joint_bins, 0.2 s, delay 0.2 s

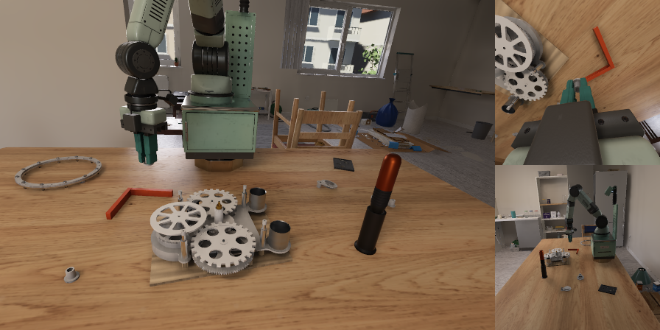R joints 8 34 -22 130 34 22 -28, 322 -194 912, -1 0 -100, -50 -86 0, 13. Camera 930 -52 1158, -90 16 -40, 15 99 6

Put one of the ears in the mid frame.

113 136 129 118 130 129 145 1
